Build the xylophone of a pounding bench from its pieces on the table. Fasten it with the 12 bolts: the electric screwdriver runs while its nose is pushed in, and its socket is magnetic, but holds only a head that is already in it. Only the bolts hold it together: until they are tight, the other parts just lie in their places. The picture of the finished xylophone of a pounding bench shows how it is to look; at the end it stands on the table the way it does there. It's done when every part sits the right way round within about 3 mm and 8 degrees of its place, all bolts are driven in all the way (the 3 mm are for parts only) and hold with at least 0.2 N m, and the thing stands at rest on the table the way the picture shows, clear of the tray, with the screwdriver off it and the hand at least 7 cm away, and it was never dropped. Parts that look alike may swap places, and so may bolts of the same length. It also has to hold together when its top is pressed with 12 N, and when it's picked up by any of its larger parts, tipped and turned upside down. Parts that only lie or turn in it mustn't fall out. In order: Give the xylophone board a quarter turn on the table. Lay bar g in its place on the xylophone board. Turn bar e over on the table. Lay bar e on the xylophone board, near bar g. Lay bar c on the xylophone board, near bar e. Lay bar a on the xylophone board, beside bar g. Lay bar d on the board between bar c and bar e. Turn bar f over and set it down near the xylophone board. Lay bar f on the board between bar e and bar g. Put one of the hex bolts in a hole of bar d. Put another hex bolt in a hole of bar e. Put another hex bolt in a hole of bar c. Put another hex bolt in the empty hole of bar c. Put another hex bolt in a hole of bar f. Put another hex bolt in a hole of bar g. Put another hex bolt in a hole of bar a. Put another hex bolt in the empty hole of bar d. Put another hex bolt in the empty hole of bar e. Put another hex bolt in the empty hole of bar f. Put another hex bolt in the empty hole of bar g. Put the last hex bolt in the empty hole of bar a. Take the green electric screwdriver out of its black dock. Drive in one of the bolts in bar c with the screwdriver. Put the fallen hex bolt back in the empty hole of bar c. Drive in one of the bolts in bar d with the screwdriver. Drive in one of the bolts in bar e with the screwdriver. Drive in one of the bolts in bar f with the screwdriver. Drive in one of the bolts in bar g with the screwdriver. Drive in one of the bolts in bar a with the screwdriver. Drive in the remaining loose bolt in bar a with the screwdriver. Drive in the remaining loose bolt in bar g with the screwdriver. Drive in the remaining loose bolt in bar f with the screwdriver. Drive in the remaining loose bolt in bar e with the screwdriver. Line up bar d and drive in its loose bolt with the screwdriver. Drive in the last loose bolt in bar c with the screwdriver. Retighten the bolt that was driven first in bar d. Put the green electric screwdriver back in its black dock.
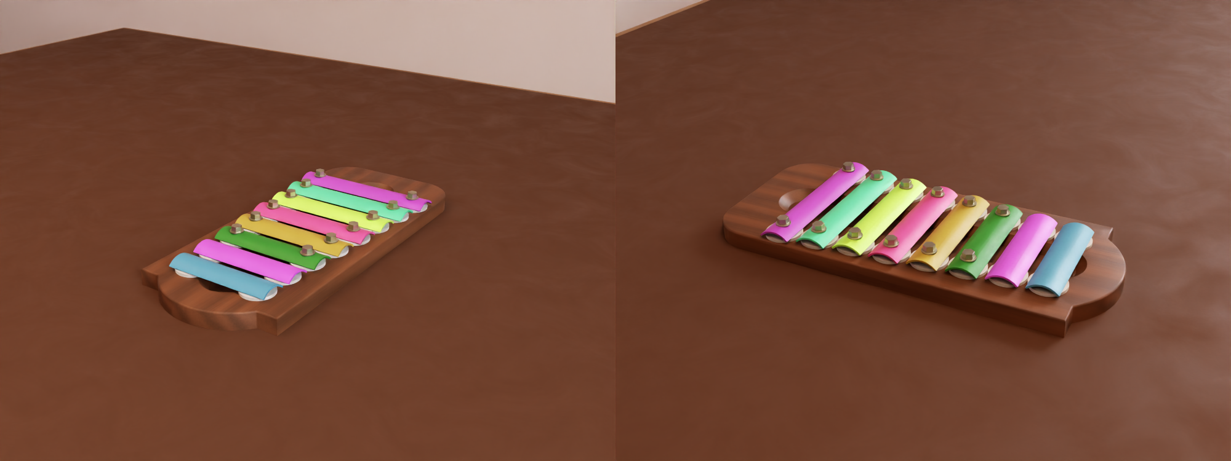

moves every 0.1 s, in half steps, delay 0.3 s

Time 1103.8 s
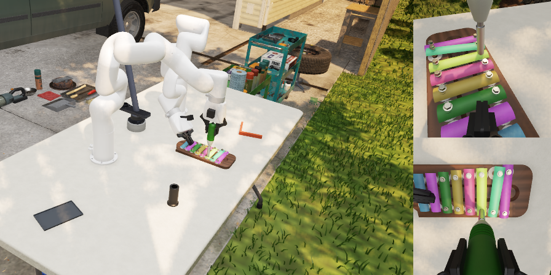C529 R532710638500600500591500458036e433613617 L509741659558556442429499429000e489615740

hold
hold
hold
hold
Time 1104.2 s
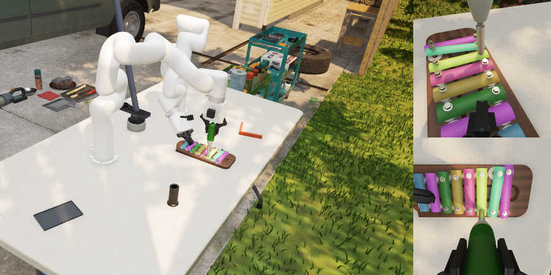C529 R532710638500600500591500458036e433613617 L509741659558556442429499429000e489615740

hold
hold
hold
hold
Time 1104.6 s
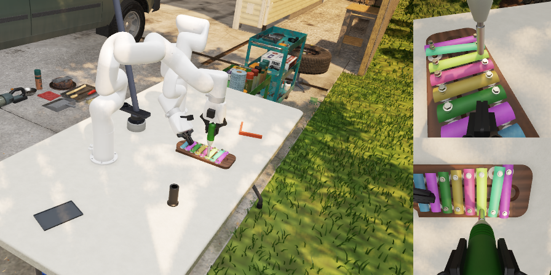C529 R532710638500600500591500458036e433613617 L509741659558556442429499429000e489615740

hold
hold
hold
hold
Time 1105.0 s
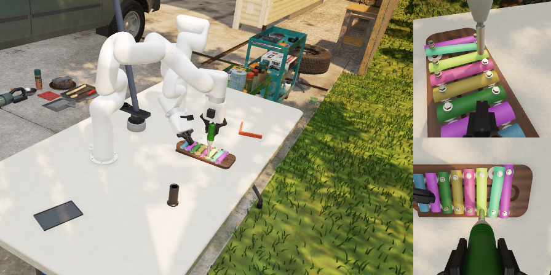C529 R532710638500600500591500458036e433613617 L509741659558556442429499429000e489615740

R497510499
R497500499
R498486501
R498476501
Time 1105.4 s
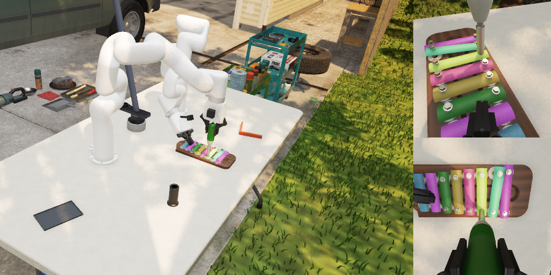C529 R532710638500600500591500458036e433613617 L509741659558556442429499429000e489615740

R493472500503500501500
R482472498509500499500
R471488495514500500500
R469500497513500501500
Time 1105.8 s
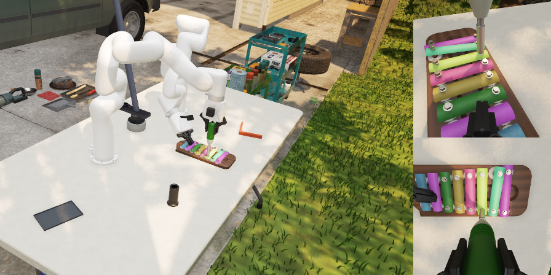C529 R531707638501600501591499458036e432613617 L509741659558557442429499429000e489614740

R478502496510502501500
R490504499
R496506498
R498504501
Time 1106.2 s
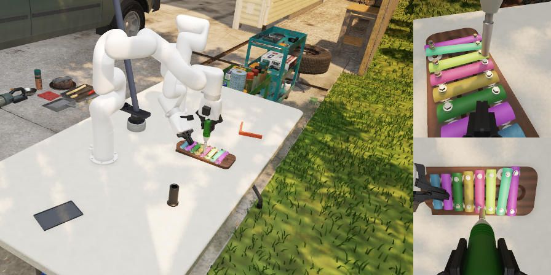C529 R526705638501600509591503458036e425611619 L509741659558557442429499429000e489615740

R498504501 L502510506
R501502502
R501502502
R499502503497498499500
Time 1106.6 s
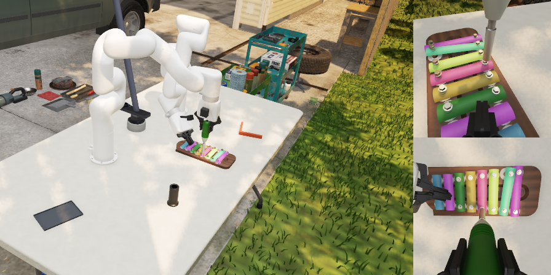C529 R525707637501599510591503458036e424611619 L509741659558557442429499429000e489614740

R501502504
R501502504497500499500
hold
R499502503499500498500
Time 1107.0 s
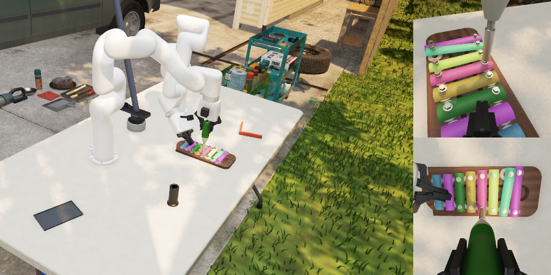C529 R525707638501600509591503459036e424611619 L509741659558557442429499429000e489614740

R499502506497500499500
hold
R501504504
R501502502499500498500
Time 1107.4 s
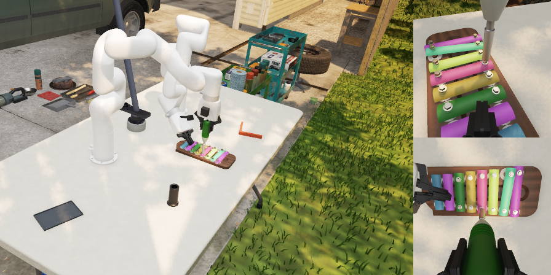C529 R525707638501600508591503458036e425611619 L509741659558557442429499429000e489614740

R499502503497500499500
R499502503
R501502502497500499500
R501502502497500499500
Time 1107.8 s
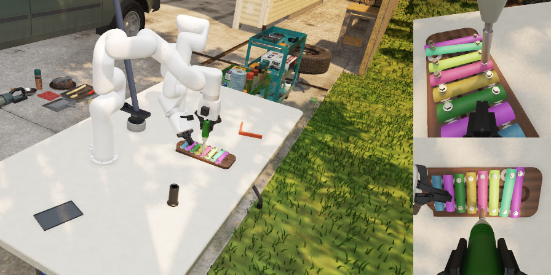C529 R525707639501600507591502458036e425611619 L509741659558557442429499429000e489614740

R499502503
R501502502497500499500
R499502503496500501500
R501502504
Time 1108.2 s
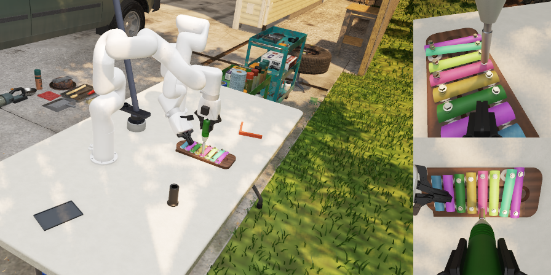C529 R525707640501600506591502458036e425611620 L509741659558557442429499429000e489614740

R499502503497500499500
R499502503497500499500
R499502503497500499500
R501502504497500499500
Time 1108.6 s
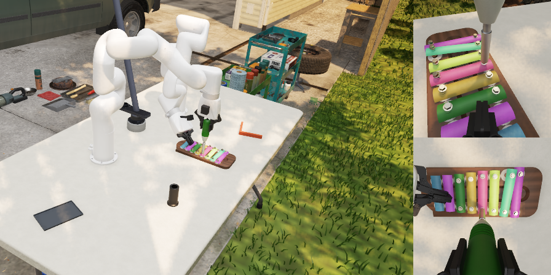C529 R525707641500600504591501458036e425611620 L509741659558557442429499429000e489614740

R501502504497500499500
R501502504497500499500
hold
R501502502497500499500
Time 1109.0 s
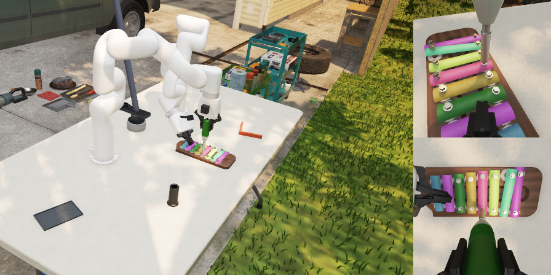C529 R525707642501600502591500458036e426611620 L509741659558557442429499429000e489614740

R501502504
hold
R499502503499500498500
R501502502497500499500
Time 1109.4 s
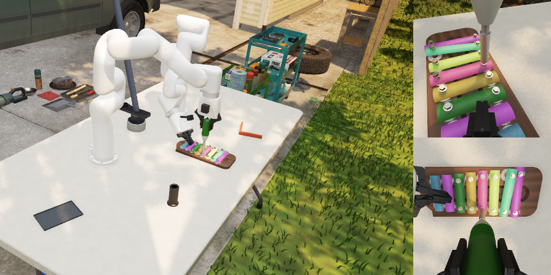C529 R525707642500600500591499458036e426612620 L509741659558557442429499429000e489614740

R501502504
hold
R499502503499500498500
R501502504497500499500
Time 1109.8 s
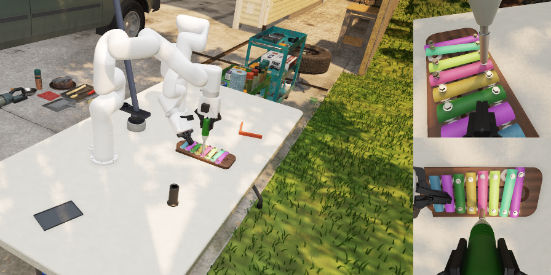C529 R525707643500600498591499458036e426612620 L509741659558557442429499429000e489614740

R501502504
R499502503
R499502503499500498500
R501502504497500499500
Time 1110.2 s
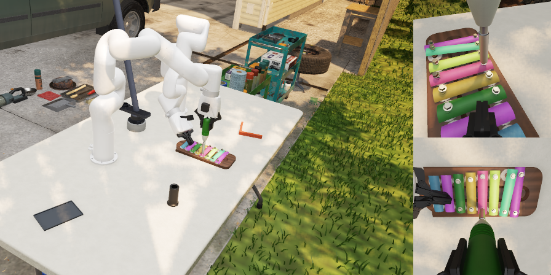C529 R525707644501600496591498458036e427612620 L509741659558557442429499429000e489614740

R501502504
R501502504500500500500
hold
R499502503500500500500
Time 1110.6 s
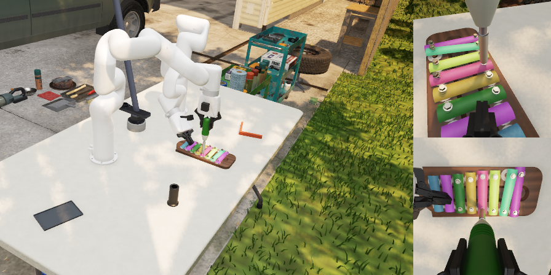C529 R525707644501600494591497458036e427612620 L509741659558557442429499429000e489614740

R501502502
hold
hold
hold
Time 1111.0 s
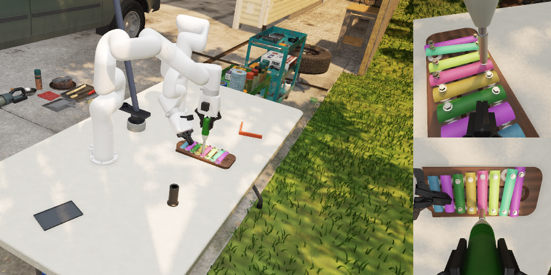C529 R525707645501600494591497458036e427612620 L509741659558557442429499429000e489614740

hold
hold
hold
hold
